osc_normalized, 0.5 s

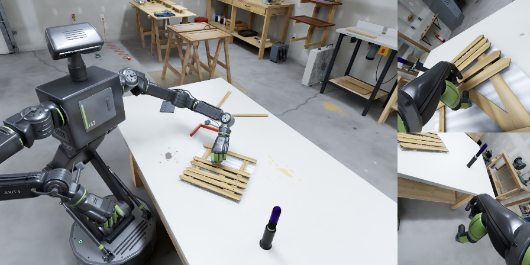R 409 -284 174, -1 -4 -100, 85 52 -3, 25, tips 16 19 106, 16 75 107, 6 44 74, -10 40 66, -22 40 59. L 506 325 34, 10 -9 -99, -16 98 -11, 20, tips 17 -22 106, 17 -71 107, 6 -43 74, -10 -40 66, -21 -39 60. Base. Camera 923 -586 942, -41 70 -59, 85 53 4

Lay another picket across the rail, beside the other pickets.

[0.325, 0.147, 0.099, -0.238, 0.018, -0.492, 0.48, 0.000, 0.000, 0.000, 0.000, 0.000, 0.000, 0.000, 0.000, 0.000, 0.000, 0.000, 0.000, 0.000, 0.000, 0.000, -0.068, 0.323, 0.037, 0.049, -0.013, 0.299, 0.52, 0.000, 0.000, 0.000, 0.000, 0.000, 0.000, 0.000, 0.000, 0.000, 0.000, 0.000, 0.000, 0.000, 0.000, 0.000, 0.000, 0.000, 0.000]
